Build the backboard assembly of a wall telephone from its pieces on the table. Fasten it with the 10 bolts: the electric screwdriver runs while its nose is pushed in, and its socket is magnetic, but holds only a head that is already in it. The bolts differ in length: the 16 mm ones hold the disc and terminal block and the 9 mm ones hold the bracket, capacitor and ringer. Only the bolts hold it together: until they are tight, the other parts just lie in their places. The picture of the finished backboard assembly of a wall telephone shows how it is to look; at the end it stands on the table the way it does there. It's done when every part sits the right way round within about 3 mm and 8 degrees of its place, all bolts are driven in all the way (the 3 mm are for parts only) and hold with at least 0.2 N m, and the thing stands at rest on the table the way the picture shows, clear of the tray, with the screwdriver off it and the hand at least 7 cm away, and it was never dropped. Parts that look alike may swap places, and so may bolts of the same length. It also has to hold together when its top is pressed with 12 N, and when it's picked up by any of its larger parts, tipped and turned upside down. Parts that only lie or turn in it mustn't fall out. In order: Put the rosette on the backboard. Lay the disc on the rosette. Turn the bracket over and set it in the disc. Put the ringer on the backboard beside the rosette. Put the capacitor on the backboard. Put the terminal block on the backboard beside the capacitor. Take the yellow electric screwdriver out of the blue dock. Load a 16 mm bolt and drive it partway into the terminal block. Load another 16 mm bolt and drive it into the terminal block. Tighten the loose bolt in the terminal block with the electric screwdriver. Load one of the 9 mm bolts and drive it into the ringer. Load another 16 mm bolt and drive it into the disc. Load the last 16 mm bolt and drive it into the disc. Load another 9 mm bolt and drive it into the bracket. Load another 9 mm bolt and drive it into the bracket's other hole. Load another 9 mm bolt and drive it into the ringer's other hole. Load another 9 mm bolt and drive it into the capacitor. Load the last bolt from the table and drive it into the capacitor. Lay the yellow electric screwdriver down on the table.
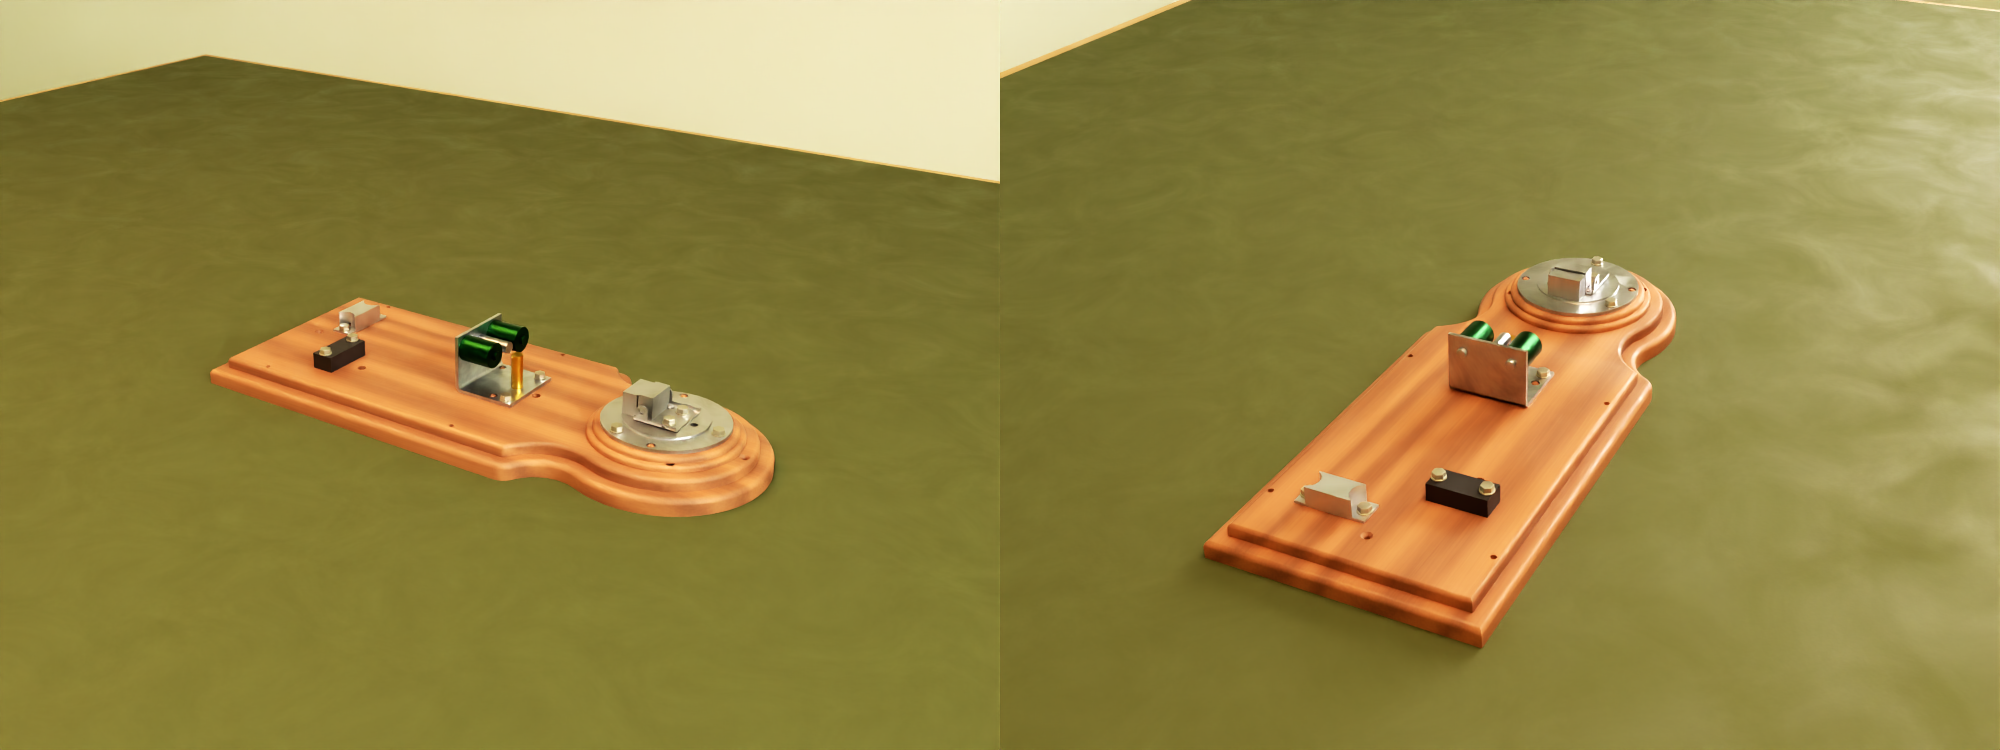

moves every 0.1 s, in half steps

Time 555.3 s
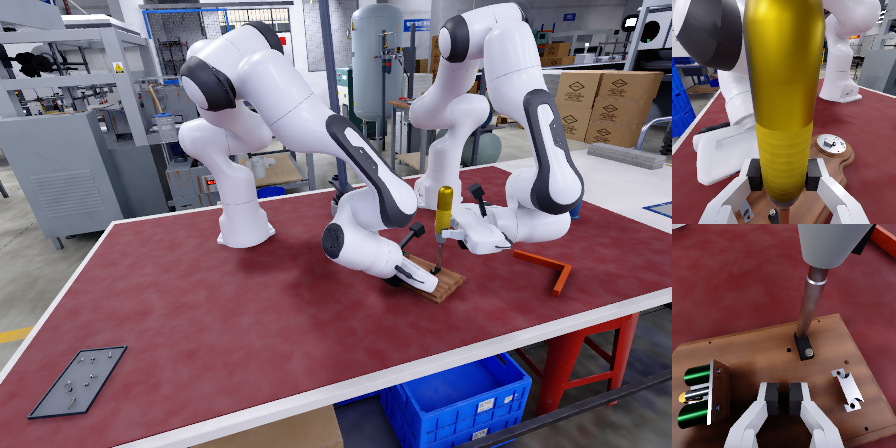C526 R544623430570558542551500414009e449500438 L556595433400499499499501600034e590491487

hold
hold
hold
hold
hold
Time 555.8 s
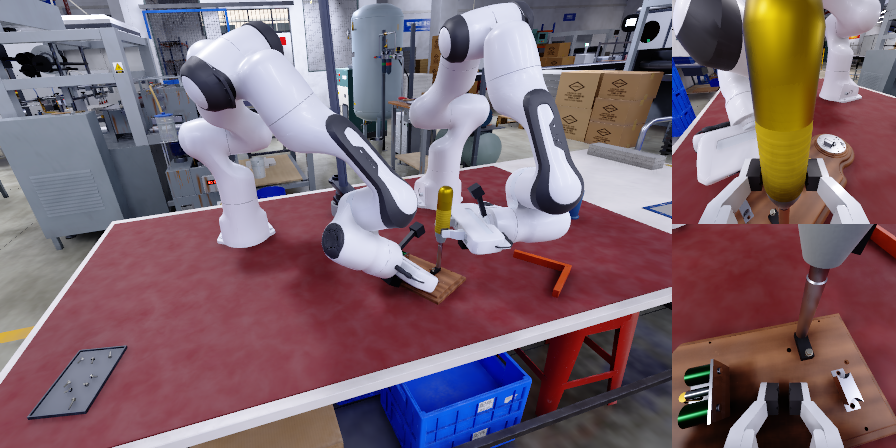C526 R544623430570558542551500414009e449500438 L556595433400499499499501600034e590491487

hold
hold
hold
hold
hold
